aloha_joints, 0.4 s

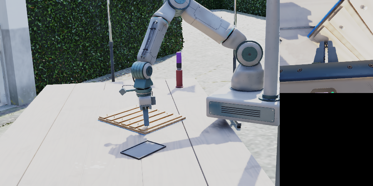R joints -22 50 37 107 -43 41 -131, 371 370 39, -3 -3 -100, 58 -82 0, 6. Torso joints 504. Base. Camera -453 1705 574, 52 -82 -25, -85 -53 -4
[-0.386, 0.865, 0.638, 1.872, -0.751, 0.713, -2.286, 0.05, 0.504, 0.000, 0.000, 0.000]

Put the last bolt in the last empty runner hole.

[-0.364, 1.051, 0.711, 1.582, -0.576, 1.110, -2.495, 0.00, 0.504, 0.000, 0.000, 0.001]
